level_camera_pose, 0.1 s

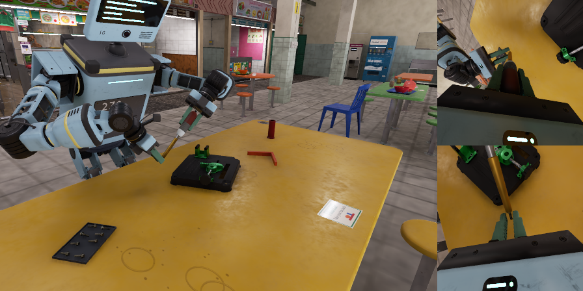R -200 381 875, 43 81 39, 66 0 -75, 14. L -112 276 956, -53 71 -47, 81 58 -3, 30. Base. Camera 529, 1 35 94, 100 -3 0
R450595469543581539566500425014 L472569489447571453581558497030 B500500500

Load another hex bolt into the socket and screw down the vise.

R449594467543582538566500425014 L472569489447571453581559497001
